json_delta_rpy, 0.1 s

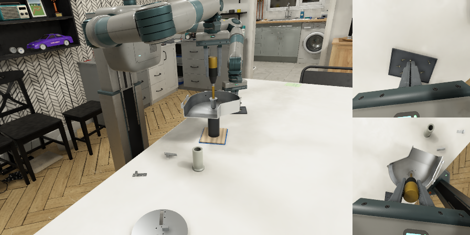R 496 -26 302, 0 1 -100, -89 -46 -1, 36. L 478 285 15, 0 0 -100, -70 -71 0, 2. Base. Camera 925 -927 563, -52 74 -42, 83 55 -8

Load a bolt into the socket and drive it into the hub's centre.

{"right": {"grip": 0.00}, "left": {"position": {"x": -0.9, "y": 0.2, "z": 5.9}, "rotation": {"roll": -0.6, "pitch": 0.2, "yaw": -0.6}, "grip": 0.00}}
